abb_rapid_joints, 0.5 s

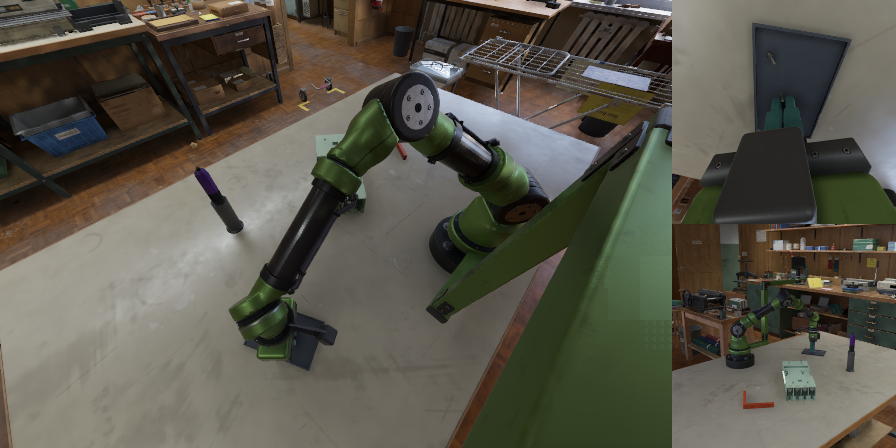R joints -44 53 42 86 -58 67 34, 157 464 15, 0 0 -100, 71 -71 0, 7. Camera 31 449 536, 41 -41 -81, -71 -71 0
MoveAbsJ [-43.9,52.9,42.2,86.4,-58.0,66.5,34.1], vmax, fine, tool0;
g_MoveTo 6.6;

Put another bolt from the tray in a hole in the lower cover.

MoveAbsJ [-43.4,51.6,42.6,86.6,-57.6,67.8,33.1], vmax, fine, tool0;
g_MoveTo 0.1;
